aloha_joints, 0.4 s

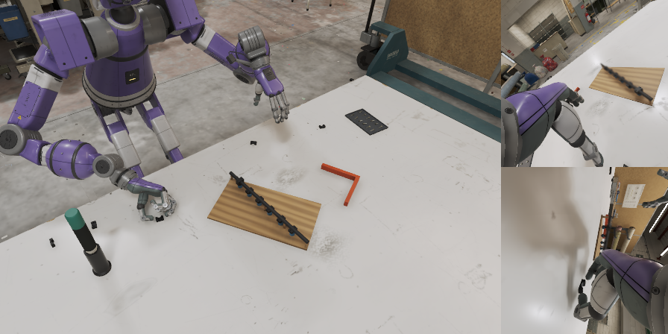R joints 43 49 -41 112 8 -28 -29, 547 -179 768, 81 -24 -53, 28 96 -1, 18, tips 17 23 107, 17 70 108, 6 44 74, -10 40 66. L joints 62 40 -7 125 40 -107 27, 500 262 948, 0 0 -100, -100 0 0, 96, tips 15 12 123, 21 -106 124, 4 -106 125, -13 -107 122. Torso joints 369. Base. Camera 1214 -354 1596, -57 44 -69, 61 80 1
[1.076, 0.695, -0.121, 2.180, 0.702, -1.864, 0.479, 1.00, 0.015, 0.012, 0.123, 0.021, -0.106, 0.124, 0.004, -0.106, 0.125, -0.013, -0.107, 0.122, 0.748, 0.854, -0.711, 1.961, 0.134, -0.490, -0.499, 0.19, 0.017, 0.023, 0.107, 0.017, 0.070, 0.108, 0.006, 0.044, 0.074, -0.010, 0.040, 0.066, 0.369, 0.000, 0.000, 0.000]

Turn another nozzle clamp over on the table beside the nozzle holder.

[1.076, 0.695, -0.121, 2.180, 0.702, -1.864, 0.479, 1.00, 0.015, 0.012, 0.123, 0.021, -0.106, 0.124, 0.004, -0.106, 0.125, -0.013, -0.107, 0.122, 0.745, 0.851, -0.711, 1.956, 0.130, -0.485, -0.499, 0.19, 0.017, 0.023, 0.107, 0.017, 0.070, 0.108, 0.006, 0.044, 0.074, -0.010, 0.040, 0.066, 0.369, 0.000, 0.000, 0.000]
